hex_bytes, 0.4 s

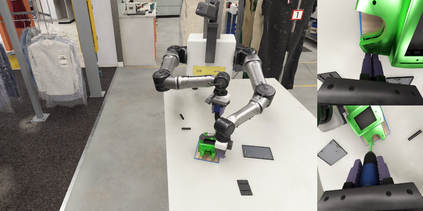R 293 669 1071, -3 100 -5, -81 0 58, 31. L 291 835 921, 1 100 0, 45 0 90, 2. Base. Camera 878, -1 50 86, 100 3 0

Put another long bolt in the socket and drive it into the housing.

800800800800800800FFF8487FD80A800800800F89800800800
